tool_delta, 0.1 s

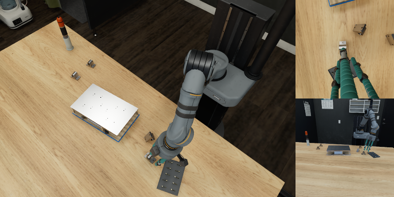R 44 1014 377, -22 97 8, 5 -7 100, 46. Base. Camera 1080, 0 83 56, 100 0 0

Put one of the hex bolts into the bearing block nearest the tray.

R463479495492524484472 B500500500
